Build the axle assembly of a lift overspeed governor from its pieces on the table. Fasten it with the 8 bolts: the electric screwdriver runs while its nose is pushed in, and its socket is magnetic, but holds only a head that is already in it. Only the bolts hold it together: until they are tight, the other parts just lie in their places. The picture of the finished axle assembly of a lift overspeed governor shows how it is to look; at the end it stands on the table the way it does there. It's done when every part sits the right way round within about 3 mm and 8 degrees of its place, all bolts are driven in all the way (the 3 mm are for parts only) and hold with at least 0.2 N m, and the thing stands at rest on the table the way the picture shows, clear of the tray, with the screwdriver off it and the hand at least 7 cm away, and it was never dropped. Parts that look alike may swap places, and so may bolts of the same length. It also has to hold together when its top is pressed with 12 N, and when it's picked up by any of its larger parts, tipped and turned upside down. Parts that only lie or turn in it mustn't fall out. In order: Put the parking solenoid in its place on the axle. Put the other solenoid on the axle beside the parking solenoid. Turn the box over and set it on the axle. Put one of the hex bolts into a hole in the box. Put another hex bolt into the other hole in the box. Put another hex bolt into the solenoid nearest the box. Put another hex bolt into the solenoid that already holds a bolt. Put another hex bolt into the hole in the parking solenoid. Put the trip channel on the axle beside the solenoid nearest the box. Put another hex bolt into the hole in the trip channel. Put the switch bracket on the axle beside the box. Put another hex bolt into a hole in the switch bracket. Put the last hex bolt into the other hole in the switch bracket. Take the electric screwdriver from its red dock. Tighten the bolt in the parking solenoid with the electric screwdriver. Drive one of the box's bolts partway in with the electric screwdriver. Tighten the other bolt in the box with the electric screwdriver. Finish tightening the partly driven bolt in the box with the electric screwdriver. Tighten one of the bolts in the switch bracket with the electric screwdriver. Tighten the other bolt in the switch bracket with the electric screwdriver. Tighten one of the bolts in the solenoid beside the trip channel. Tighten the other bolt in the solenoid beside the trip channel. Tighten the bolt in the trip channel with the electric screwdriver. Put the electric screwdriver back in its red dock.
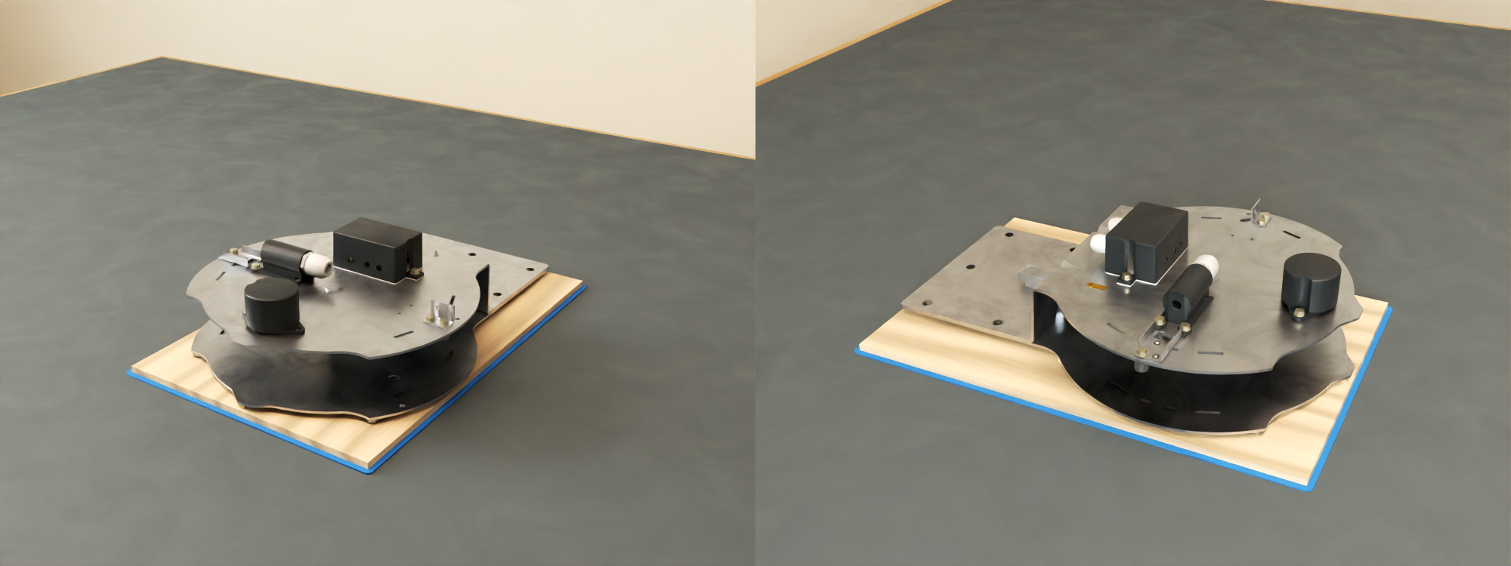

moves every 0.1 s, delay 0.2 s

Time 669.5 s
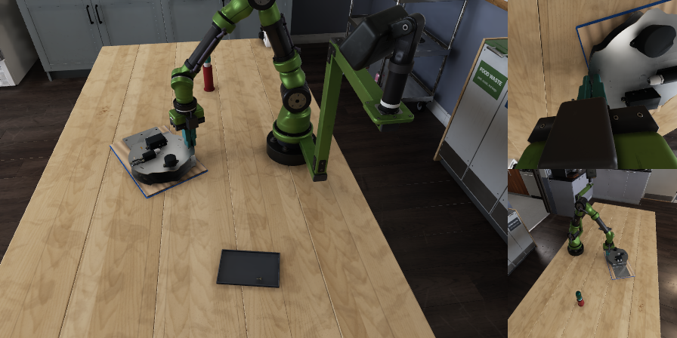C541 R452675481498600502416499446020e507563490

hold
hold
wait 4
Re499500506
hold
hold
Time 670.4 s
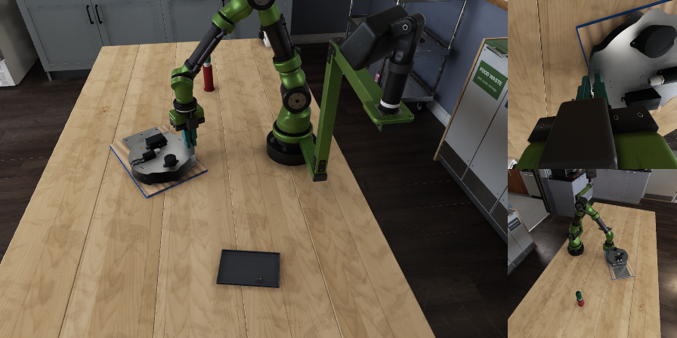C541 R452675481498600502416499446010e507563492

hold
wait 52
R501497499
R502489498
R503483496
R505480494500502500500
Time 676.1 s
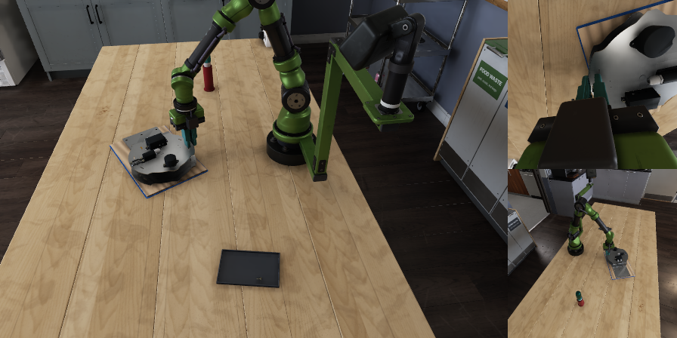C541 R453672481498600502416499446010e509562492

R506482491500504499500
R507486487500507499500
R508490481499511499500
R509491476499515499500
R511489472499517500500
